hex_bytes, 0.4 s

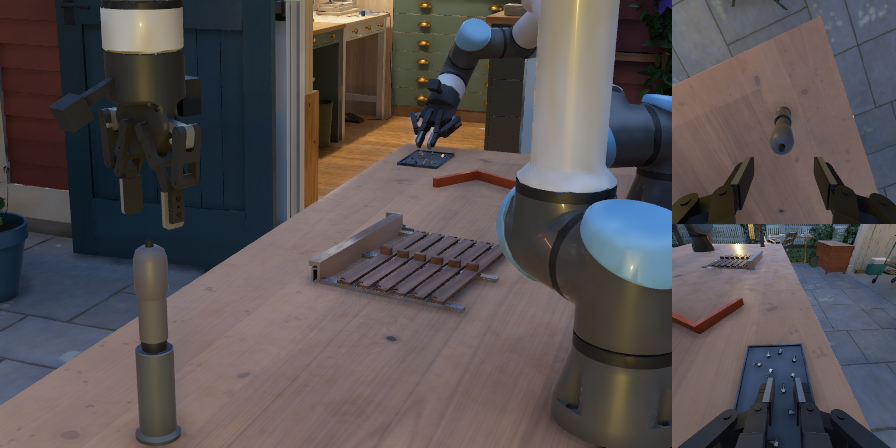R 221 466 2209, -36 57 -74, -90 -1 43, 20. L -180 257 903, 0 100 0, -71 0 70, 63. Camera 513, 0 29 96, 100 -1 0

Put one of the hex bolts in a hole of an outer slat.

7C97FD854800800800DF6801800800800800800447
